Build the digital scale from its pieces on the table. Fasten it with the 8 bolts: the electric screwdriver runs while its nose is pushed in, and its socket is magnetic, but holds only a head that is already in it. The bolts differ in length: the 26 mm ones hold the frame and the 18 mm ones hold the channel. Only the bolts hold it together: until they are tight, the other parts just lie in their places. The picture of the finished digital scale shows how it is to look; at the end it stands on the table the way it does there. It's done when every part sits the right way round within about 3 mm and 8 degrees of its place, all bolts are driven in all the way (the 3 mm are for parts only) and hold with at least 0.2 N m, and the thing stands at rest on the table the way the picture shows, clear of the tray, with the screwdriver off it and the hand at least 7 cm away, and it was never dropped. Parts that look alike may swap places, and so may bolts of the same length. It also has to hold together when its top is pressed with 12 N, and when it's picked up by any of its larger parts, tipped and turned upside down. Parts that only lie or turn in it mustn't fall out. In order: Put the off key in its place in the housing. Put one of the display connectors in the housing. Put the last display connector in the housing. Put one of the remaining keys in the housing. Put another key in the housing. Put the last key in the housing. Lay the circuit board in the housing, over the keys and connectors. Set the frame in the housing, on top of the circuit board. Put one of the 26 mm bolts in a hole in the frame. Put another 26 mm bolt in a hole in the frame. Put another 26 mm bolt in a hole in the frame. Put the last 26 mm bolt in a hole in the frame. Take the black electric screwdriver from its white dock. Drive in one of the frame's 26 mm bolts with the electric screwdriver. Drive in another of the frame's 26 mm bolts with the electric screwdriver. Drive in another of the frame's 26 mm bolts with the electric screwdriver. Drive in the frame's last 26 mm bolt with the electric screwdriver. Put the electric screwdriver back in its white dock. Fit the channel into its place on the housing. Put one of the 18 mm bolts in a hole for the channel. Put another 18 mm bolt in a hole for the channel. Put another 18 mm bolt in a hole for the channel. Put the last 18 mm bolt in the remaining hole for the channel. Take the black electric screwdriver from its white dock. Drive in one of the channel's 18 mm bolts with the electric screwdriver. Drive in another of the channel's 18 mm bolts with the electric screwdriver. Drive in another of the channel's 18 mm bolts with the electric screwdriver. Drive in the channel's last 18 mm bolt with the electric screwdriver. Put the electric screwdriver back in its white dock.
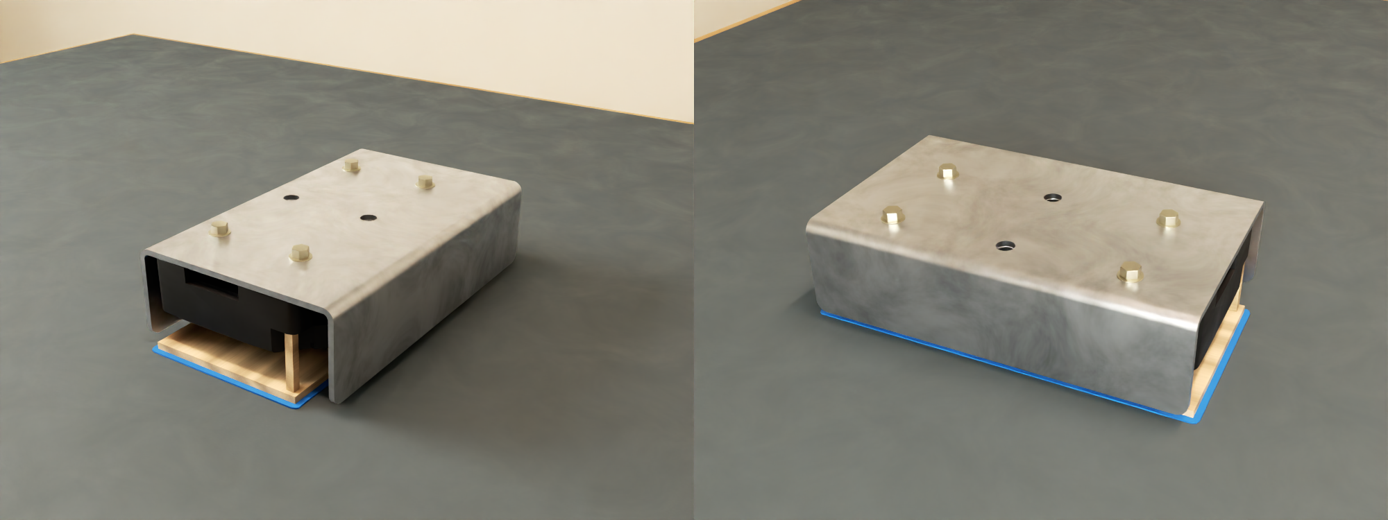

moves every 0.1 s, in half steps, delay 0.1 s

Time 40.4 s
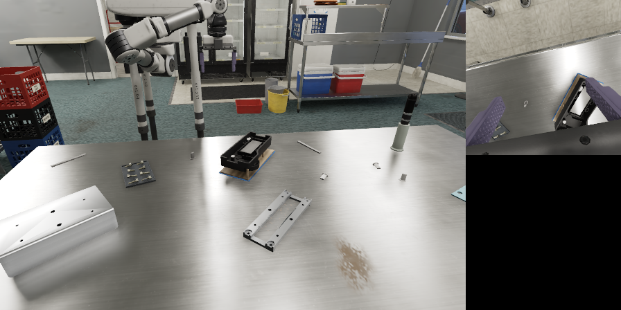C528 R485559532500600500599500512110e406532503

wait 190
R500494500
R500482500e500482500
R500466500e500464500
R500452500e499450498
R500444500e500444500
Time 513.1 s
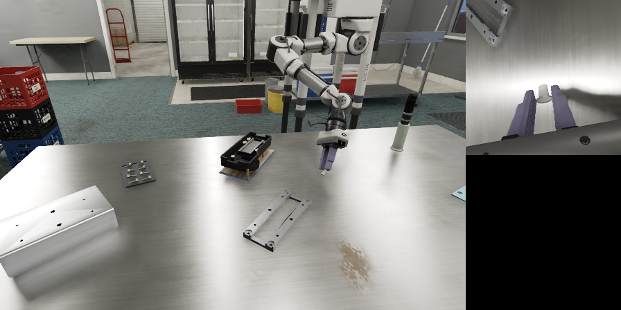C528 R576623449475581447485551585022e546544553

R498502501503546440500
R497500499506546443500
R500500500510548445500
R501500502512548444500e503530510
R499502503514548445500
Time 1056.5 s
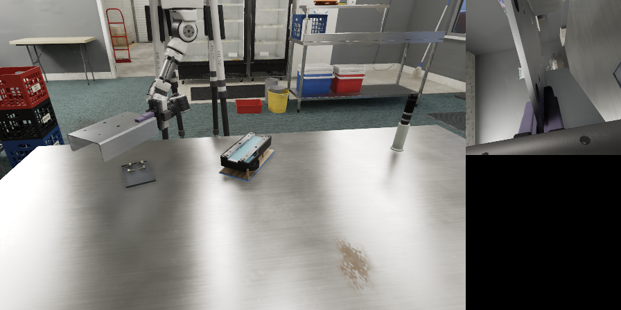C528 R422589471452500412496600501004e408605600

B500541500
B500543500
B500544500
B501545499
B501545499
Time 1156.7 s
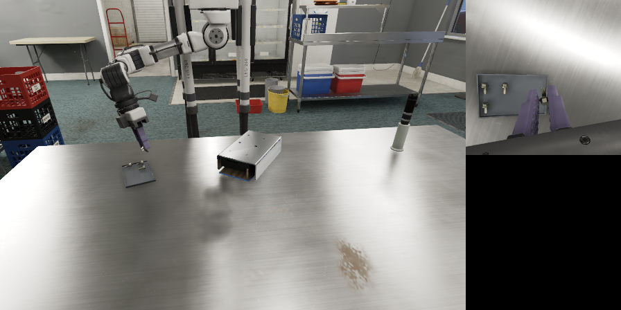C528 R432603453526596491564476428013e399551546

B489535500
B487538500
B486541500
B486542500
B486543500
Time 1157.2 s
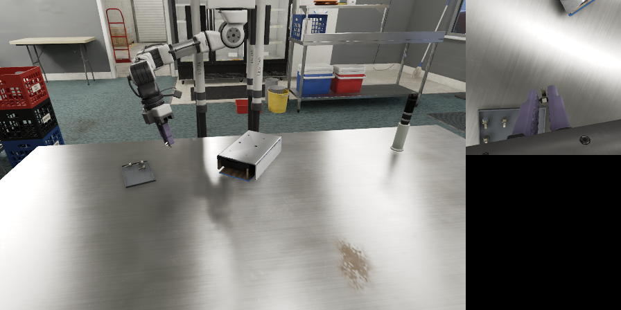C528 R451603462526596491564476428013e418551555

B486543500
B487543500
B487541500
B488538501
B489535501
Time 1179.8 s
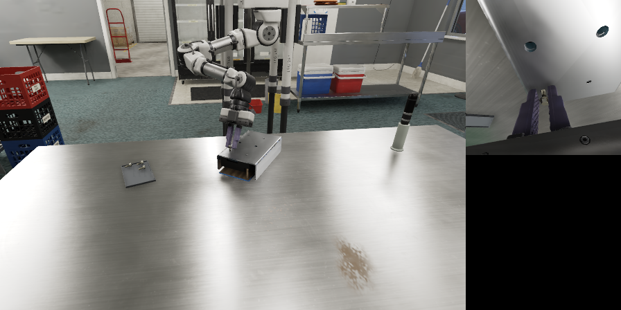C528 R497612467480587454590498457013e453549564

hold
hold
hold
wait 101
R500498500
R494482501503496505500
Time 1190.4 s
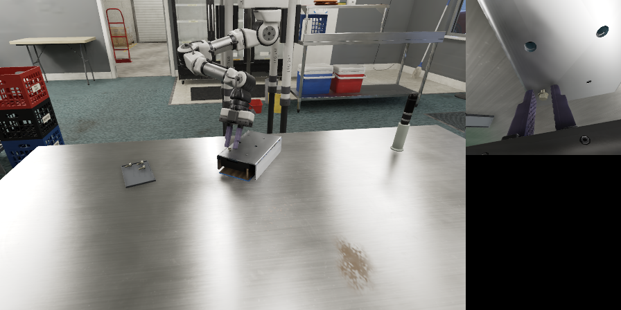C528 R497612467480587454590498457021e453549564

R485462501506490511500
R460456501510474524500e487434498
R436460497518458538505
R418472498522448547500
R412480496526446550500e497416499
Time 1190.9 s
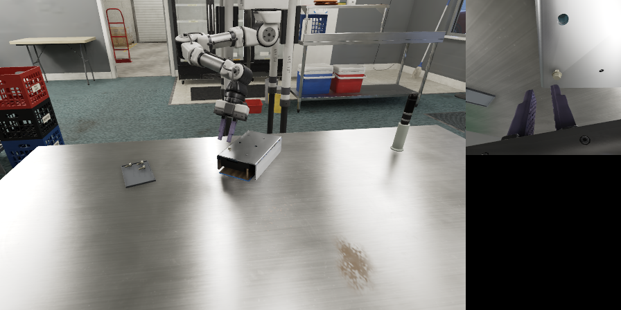C528 R487603467471586457595521479021e451533563

R410490497528446549500
R411492494532446549500
R412498496534448548497e510436488
R410496495536448547500
R408498496537448546500
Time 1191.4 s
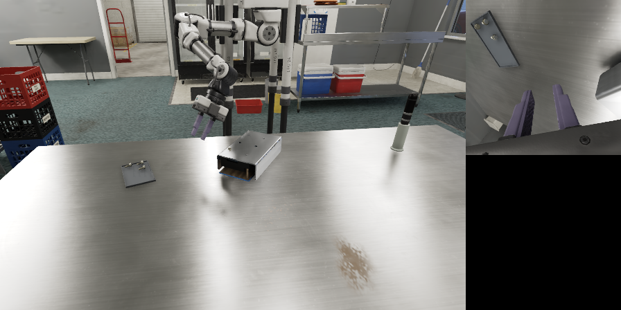C528 R464601466455580462575558533026e452516561

R409500498540450547500e515456481
R410504497542452546500
R415508497544452545500e509490482
R419518497545454544500e503514485
R424528497547456543500e499534485
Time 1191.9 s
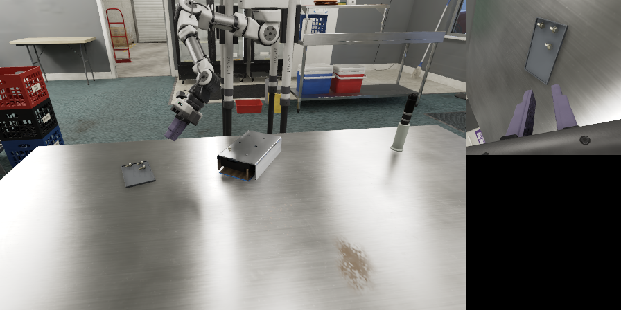C528 R441602465440572466524557579023e455511557

R428542497552456543500e500548482
R433558501553458542500e495572487
R442564501550462539500e498578488
R448564500548466536500e501580488
R462556497536476526500e502576495
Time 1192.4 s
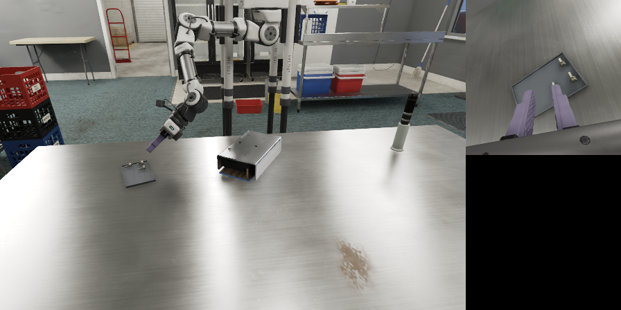C528 R423615465426561472476516596023e455527553

R476548497519486515500
R489532497507494505500
hold
hold
hold
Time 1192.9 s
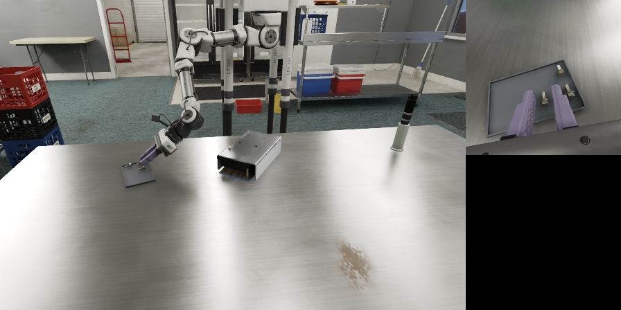C528 R419623464423558473467500594023e456535552

hold
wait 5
R500506500
hold
hold
hold
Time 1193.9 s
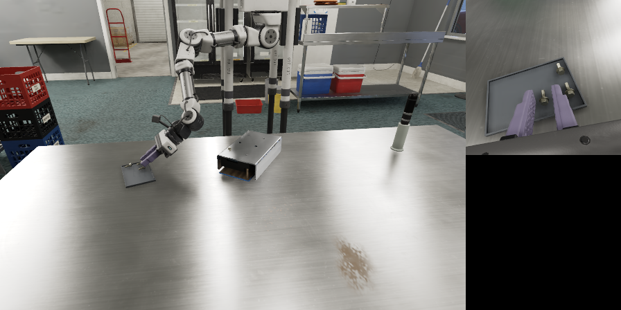C528 R419624464423558473467500594023e456536552

R500498500
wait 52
R499504498
R498510496e500516500
R497516495501498502500
R495516496e499530507
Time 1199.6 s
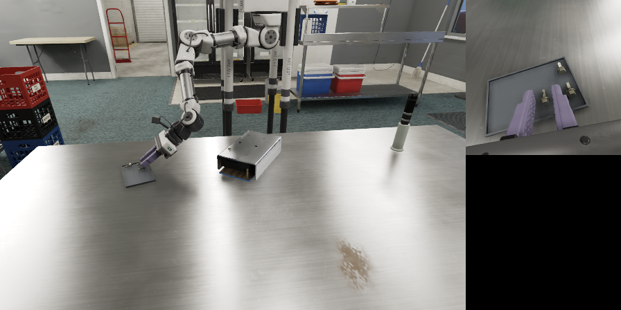C528 R418626463423558473466500594023e456538551

R495512496
R496512500
R498510501500500500486
hold
R500500500
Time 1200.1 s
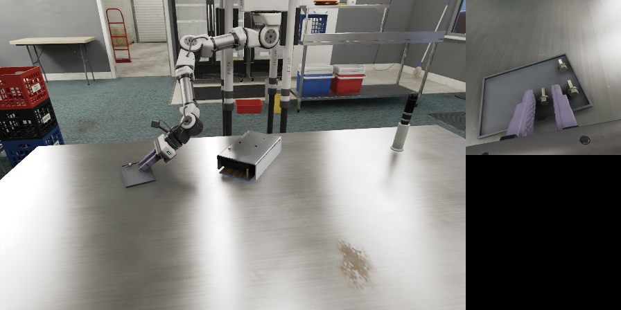C528 R417628463423558473466500594015e456542552

hold
hold
hold
R500500500500500500496
R500500500500500500504
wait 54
R500498500
R504480498498500496500
R510456497496502493500
R524436499490508485500
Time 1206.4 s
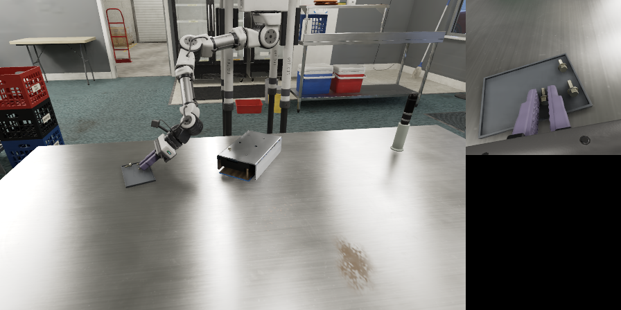C528 R418625463424558472466501594013e455539553

R543426500483514473500
R560420498478518462500
R572418496477522456500
R584430497477526451500
R595446496478528448500e493488522
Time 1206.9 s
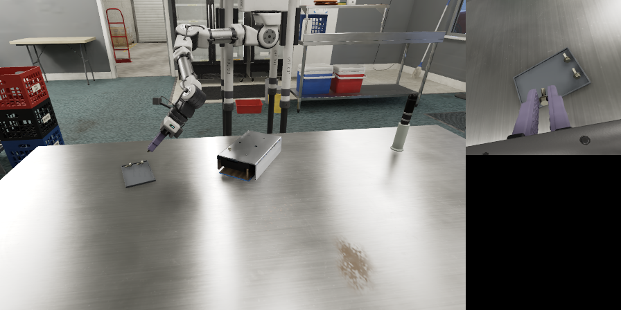C528 R432606462439574471484524596013e451529562

R604466496480530448500
R610476495482532448500
R611486492485534449500
R613498491488534450500e503532489
R613502493490534451500
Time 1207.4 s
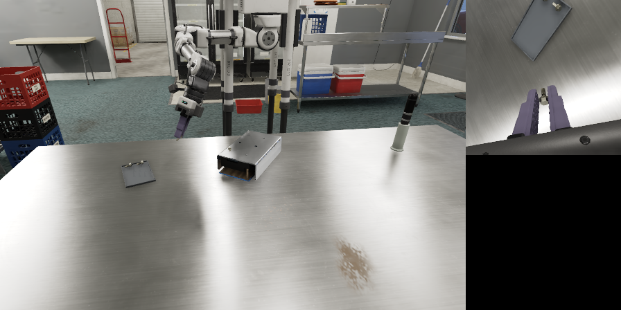C528 R459598461468590470526538589013e451534563

R615500496493534452500
R615506496496534453500e509544486
R612508494497534452500
R610514495500534453500
R609522497503532453500e515556485
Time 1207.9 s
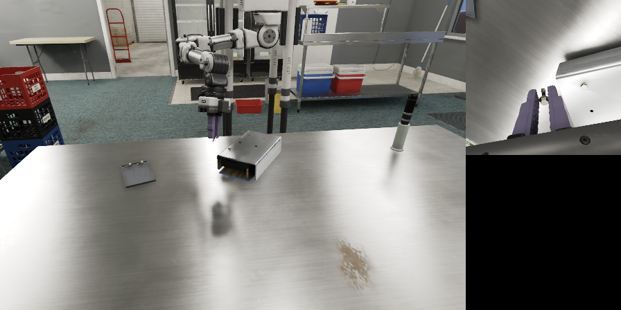C528 R489599459500596471565522573013e453546559

R598528498503528458500
R584534497504524464500
R555534496503518476500
R529530499502510487500
R511522499
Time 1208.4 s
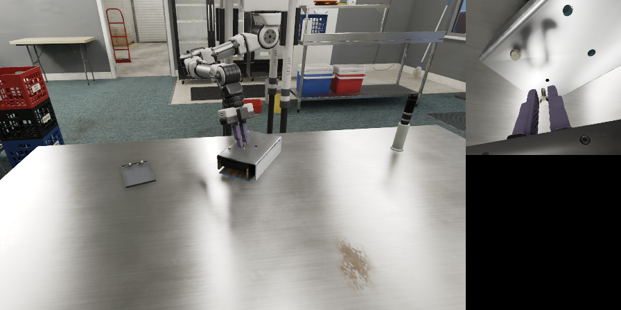C528 R509607459522593471582498557013e457558557

R504514500
R500508500
hold
hold
hold
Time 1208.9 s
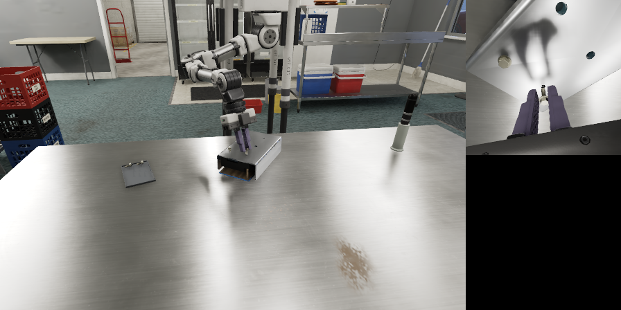C528 R510610459523593471582497556013e458559557

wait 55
R501504502499502503500
R502506504
hold
R500502500
R499502498
R500504500
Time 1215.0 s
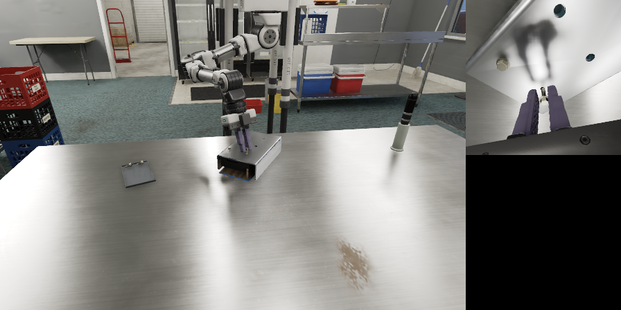C528 R510611459522593471583498556013e458559557

R500504500
R500502500498500501500
R500502500e498494501
hold
hold
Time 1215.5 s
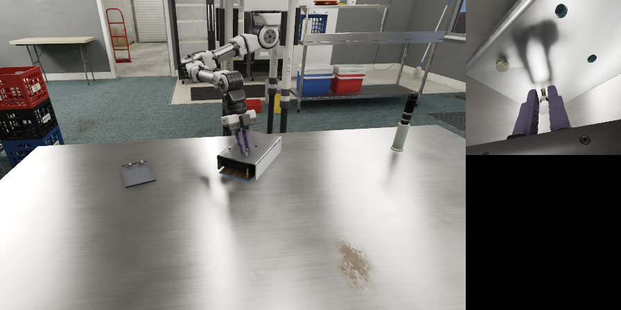C528 R510611459521593470583499556013e457559557

R498500501
hold
R497500499
R499500498
hold
hold
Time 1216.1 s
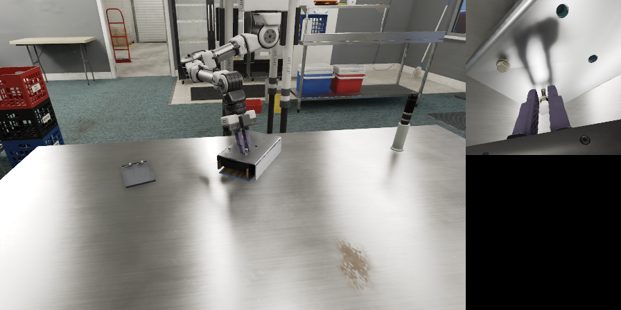C528 R510611459521593470583499556013e457559557

R502500499
hold
hold
R501500502
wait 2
R500502500
R499504498
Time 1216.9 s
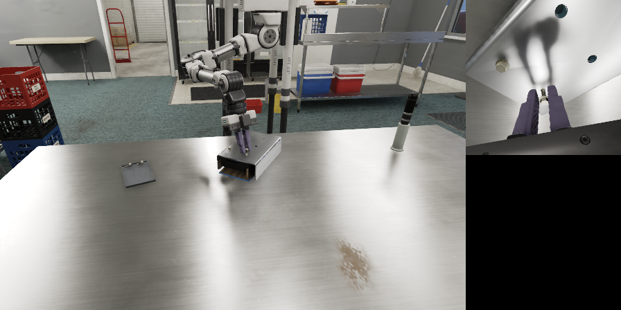C528 R510611459521593470583499556013e457559557

R499506498
R500506500
hold
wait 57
R500500500500500500515
R500500500500500500508
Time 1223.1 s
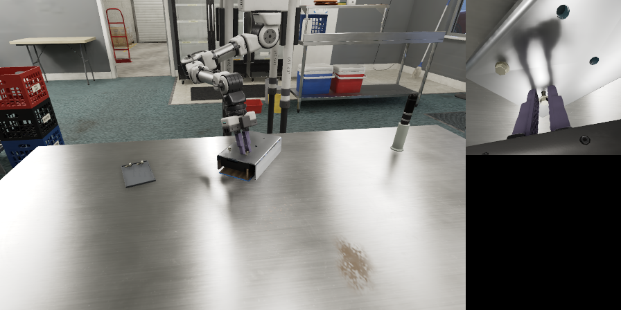C528 R510612459521593470583499556013e458560557

hold
hold
hold
hold
hold
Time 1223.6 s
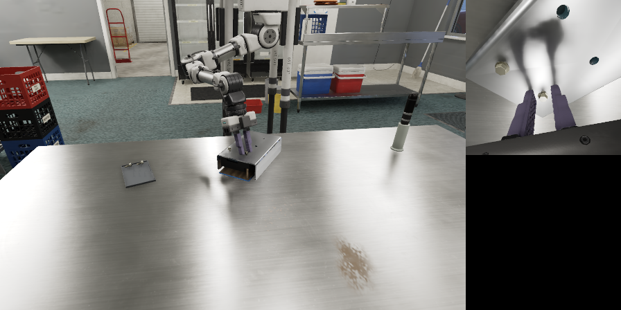C528 R510612459521593470583499556021e458560557

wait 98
R496492502
R487474505500496504500
R468458508498490513500
R440454511495482525500
R416460512496474536505e476440519
R404470514497468542500
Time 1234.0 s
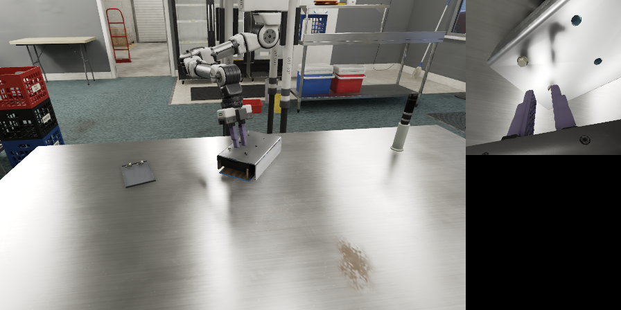C528 R501604461512594470577510563021e454551560

R397482515499466546500
R395490514499466546500e483446524
R394492512502466546497
R392494513504466547500
R393498515509468547500
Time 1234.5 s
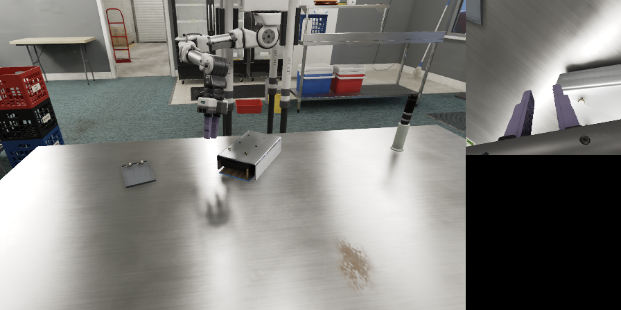C528 R475600464483593469544536582026e450537567

R391500516511468546500e494458519
R390504514511468548500
R392508513513470547500
R397520515516470548500
R394526512519470549500e501478497
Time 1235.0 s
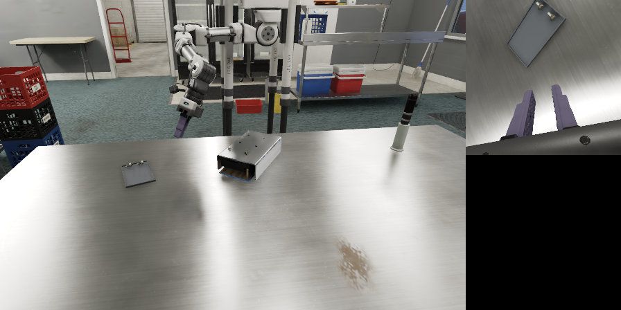C528 R446602468454583469503536593024e448529570

R397538515521472550500
R405550513523474549500
R419564513523478544500
R430570509520480539500
R446566508517486532500
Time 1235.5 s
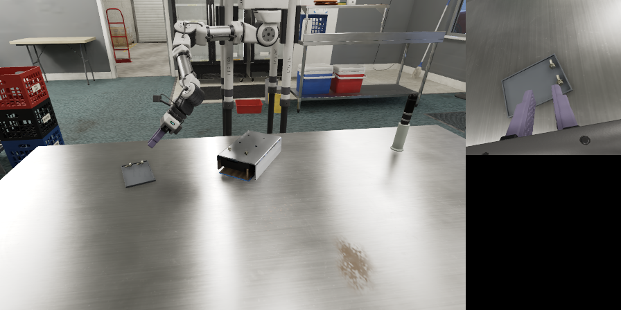C528 R422614472430565470470511595024e450532566

R464554505511492521500
R482540500505496509500
hold
R499506498500500500500
hold
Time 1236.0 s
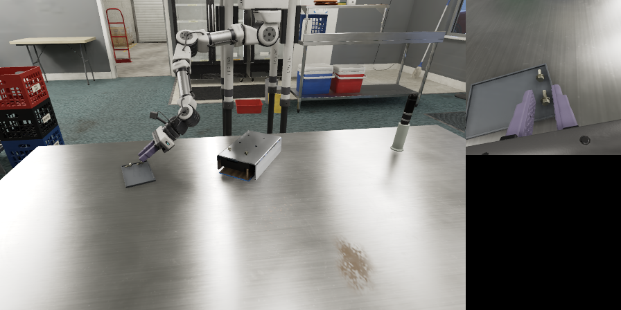C528 R415624472424558470463500593024e451537563

hold
hold
hold
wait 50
R498506501
R497512499
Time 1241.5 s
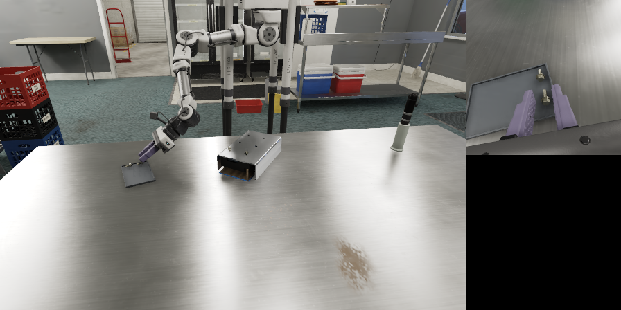C528 R415624472424558470463500593024e451538562

R496516497500498500500
R496514497
R497510499
R499506498501500502485
R499504498
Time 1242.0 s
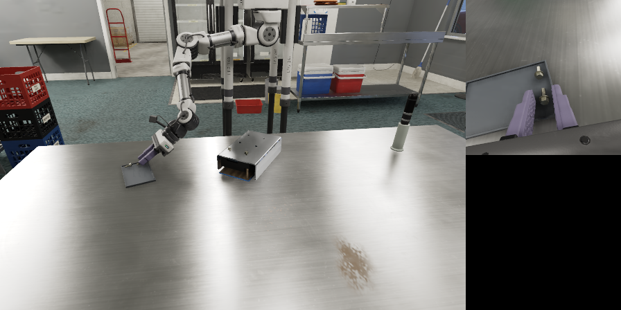C528 R414627472424557469463500593024e452540562

hold
hold
R500504500501500497500
hold
hold
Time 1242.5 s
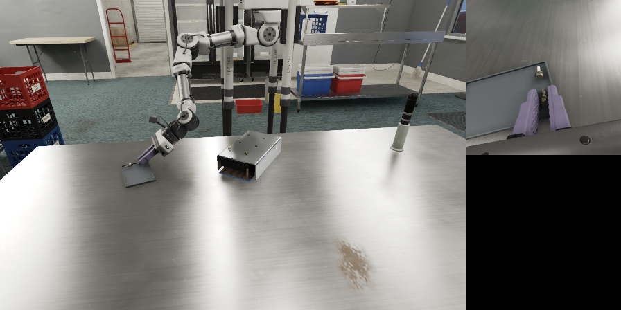C528 R414627472424557470463500593013e452540561

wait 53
R503488501
R505466502500500496500
R519442506501500488500
R537428510502502478500
R553422515505504470500
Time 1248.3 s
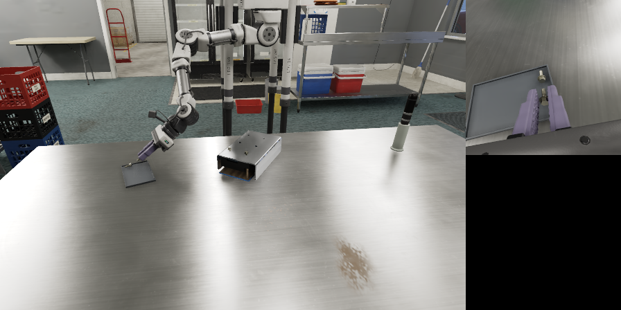C528 R417619472427562470463501593013e450531566

R564422519507506465500
R576430521507506462500e497432529
R589442524508506460500
R600456527507506458500
R605468529507506458500
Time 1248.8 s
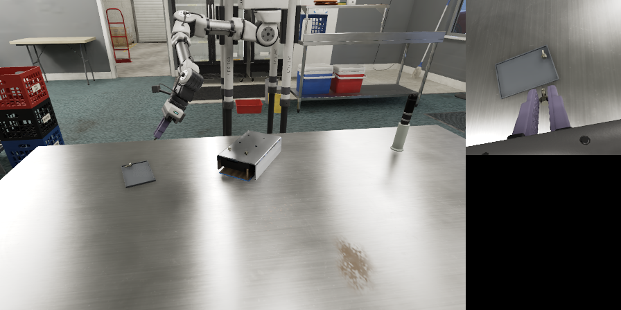C528 R436602478449583477469507595013e449517573

R608478530508506460500e498486514
R610486529511508460500
R610494531511508460500
R610502531511508460500e498516505
R609504531512508462500
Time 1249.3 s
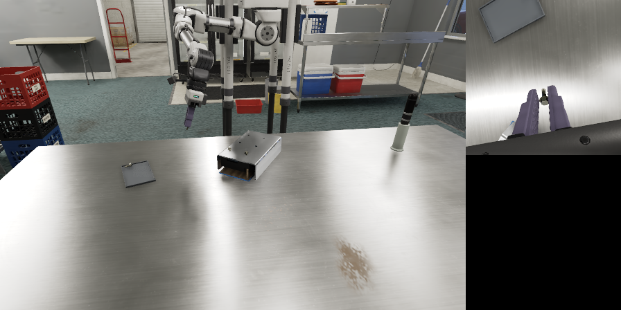C528 R464597485480597486477510597013e448516576

R609504531512508462500
R609506531512508462500e496530500
R610510531512508462500
R610516526512508462500e498542492
R606524526512506462500
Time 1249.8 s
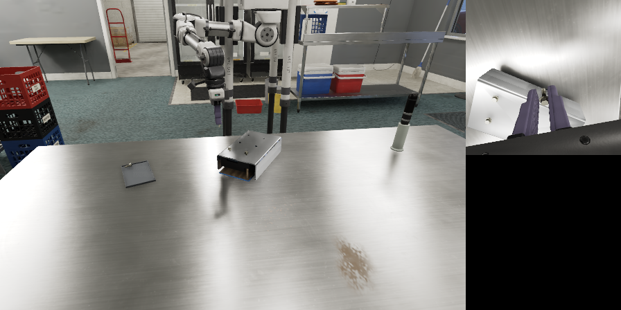C528 R492599493512599496487506599013e447524576

R594530525512506467500
R582534523510506472500e503550492
R558534517508504480500
R534530509505502488500
R513524504
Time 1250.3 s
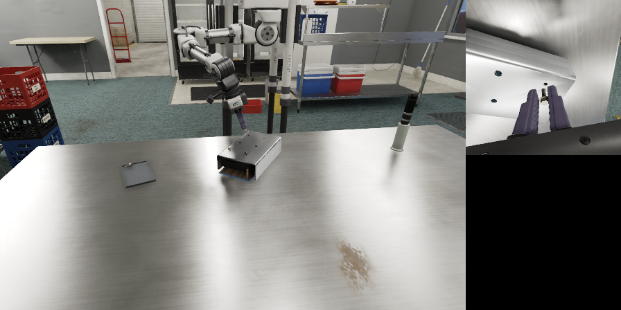C528 R512607499535594503492499600013e448536574

R504514503
R500508500
hold
hold
hold
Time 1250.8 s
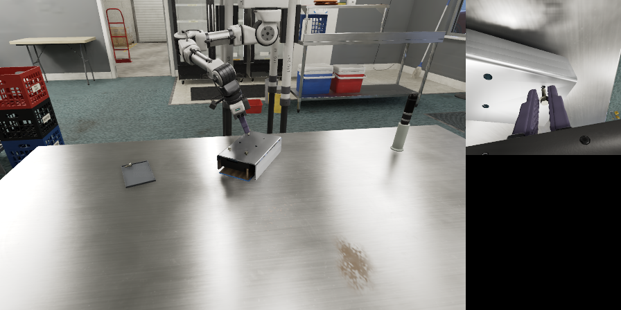C528 R513610499536593504492499600013e448538574

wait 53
R500502500
R498504501
hold
R500502500
R500502500
R500504500
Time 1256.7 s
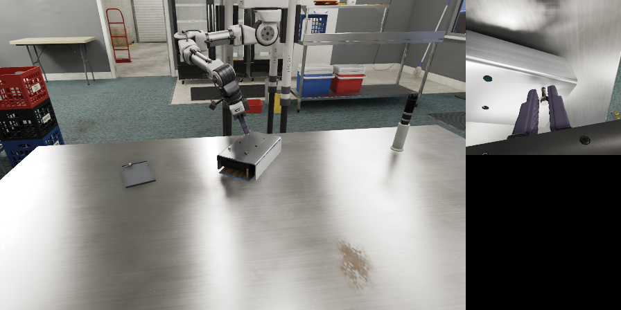C528 R513610499536593504492499600013e448538574

hold
R503502501
hold
R501502502
R498502501
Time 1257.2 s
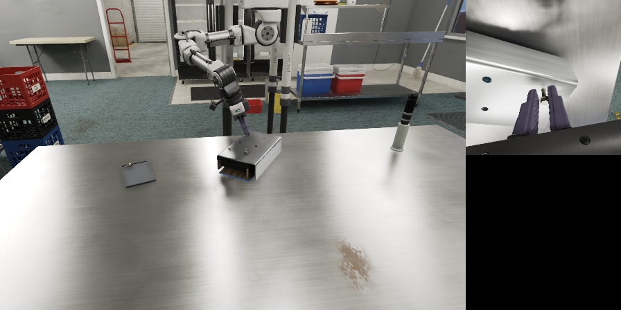C528 R513611499536593504493499600013e448538574

hold
hold
R499500498
hold
R501500497
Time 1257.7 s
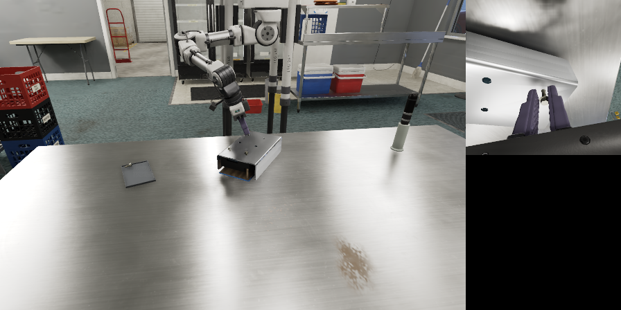C528 R513611499536593504492499600013e448538574

hold
R502500499
R500500500499502498500
R501500502
hold
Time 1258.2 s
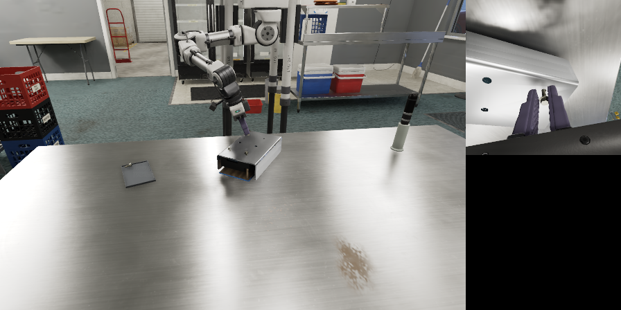C528 R513611499537593504493499600013e448539574

R499500503
hold
hold
R500502500
hold
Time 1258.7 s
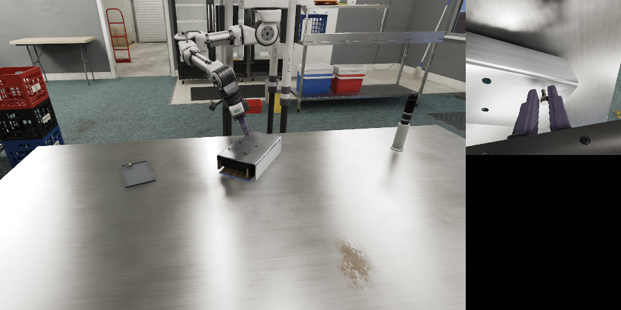C528 R513611499537593503493499600013e448539574

R500504500
R500506500
R502506499
R502504499
hold
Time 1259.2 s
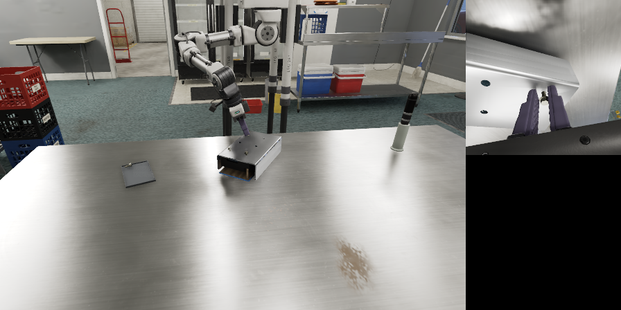C528 R513612499537593504493499600013e448539574

R500502500
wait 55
R500500500500500500514
R500500500500500500508
hold
hold
hold
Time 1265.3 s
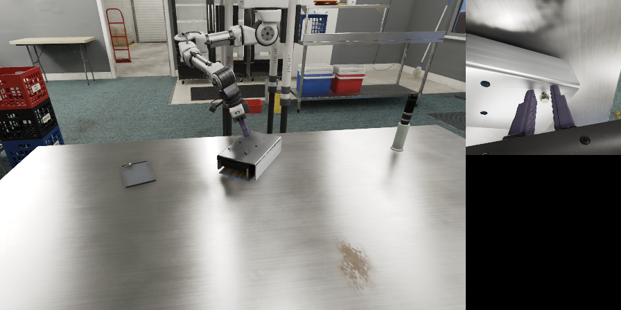C528 R513612499537593504493499600027e448540574

hold
hold
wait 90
R500496500
R492478497499498503500e497478499
R476458492497498508500
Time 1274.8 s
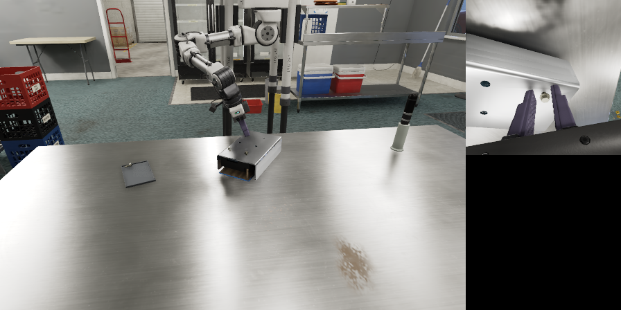C528 R513612499537593504493499600021e448538574

R449452484493496517500
R423458477491496525505
R405468473489494531500e499444507
R397476470488494533500
R394484469489492535500
